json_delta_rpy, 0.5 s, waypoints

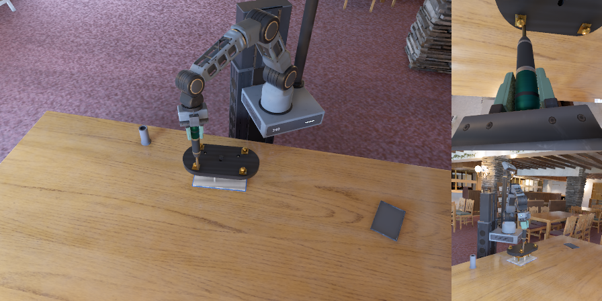R 313 -449 298, 20 -3 -98, 14 99 0, 30. Base. Camera 1112 -624 1088, -64 23 -73, 33 94 1

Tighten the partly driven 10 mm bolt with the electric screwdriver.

{"arm": {"position": {"x": -4.9, "y": 0.8, "z": 17.0}, "rotation": {"roll": -0.1, "pitch": 0.0, "yaw": 0.0}, "grip": 0.00}}
